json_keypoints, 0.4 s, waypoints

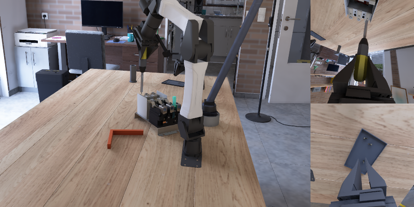R 195 -599 824, 13 3 -99, 34 -94 1, 16. L 284 37 1046, 41 -48 -78, 76 65 0, 30. Camera 65 1336 1302, 12 -94 -33, -99 -14 3
{"right": {"points": [179.0, -603.0, 942.5, 188.5, -582.2, 823.3, 200.7, -616.3, 823.9]}, "left": {"points": [234.9, 94.7, 1139.6, 303.2, 53.8, 1046.4, 265.2, 21.2, 1046.3]}}

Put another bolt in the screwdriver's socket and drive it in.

{"right": {"points": [150.0, -611.8, 923.0, 153.8, -591.8, 803.4, 161.8, -627.2, 803.2]}, "left": {"points": [234.8, 94.5, 1139.8, 299.2, 50.5, 1046.4, 268.9, 24.4, 1046.3]}}
